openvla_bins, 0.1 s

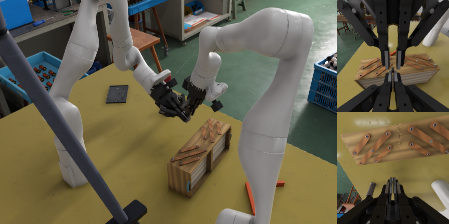R 77 -5 1212, -20 64 75, -68 46 -57, 13. L 55 13 1253, 68 70 -24, -68 46 -57, 3. Camera 945, -4 -80 -60

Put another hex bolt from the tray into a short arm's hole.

128 129 130 128 128 128 37 128 128 128 128 128 128 11
